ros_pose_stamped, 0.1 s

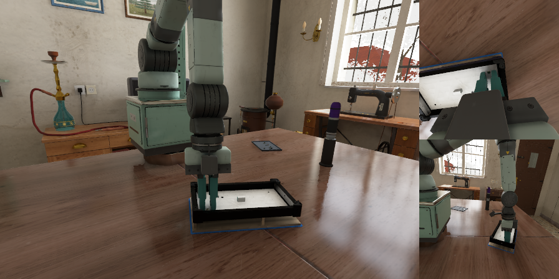R 432 -88 43, 12 -5 -99, -44 -90 -1, 12. Camera 793 -322 307, -81 53 -27, 54 84 2
pose: {position: {x: 0.4325, y: -0.0884, z: 0.0434}, orientation: {x: 0.972, y: -0.225, z: 0.065, w: 0.011}}
gripper: {position: 0.0123}

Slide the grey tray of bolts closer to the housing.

pose: {position: {x: 0.4325, y: -0.0885, z: 0.0517}, orientation: {x: 0.972, y: -0.225, z: 0.065, w: 0.011}}
